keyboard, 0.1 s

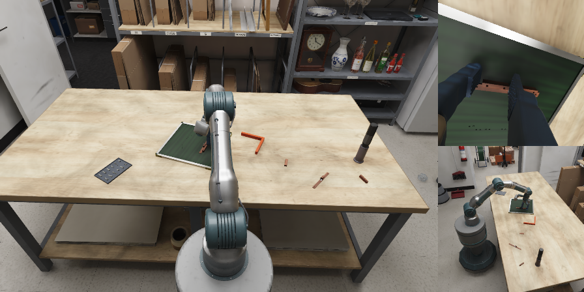R -38 896 1122, -7 97 -21, -32 -22 -92, 49. Base. Camera 926, 1 63 77, 100 -1 0

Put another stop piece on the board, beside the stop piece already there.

> r1
